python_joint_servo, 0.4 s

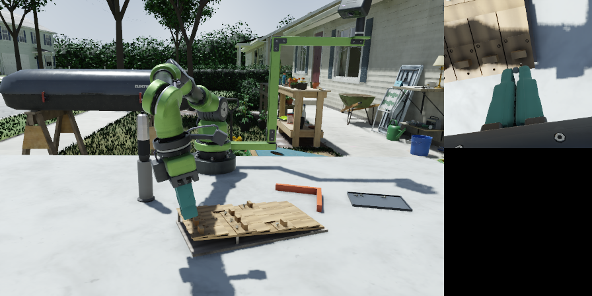R joints 26 65 48 48 -63 101 47, 561 -45 87, -7 19 -98, 95 32 -1, 6. Camera 1157 4 359, -97 2 -24, 2 100 1
arm.servo_j([0.459, 1.132, 0.844, 0.834, -1.097, 1.755, 0.814])
arm.gripper.move(0.006)

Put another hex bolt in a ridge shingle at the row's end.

arm.servo_j([0.462, 1.167, 0.840, 0.832, -1.087, 1.707, 0.823])
arm.gripper.move(0.003)
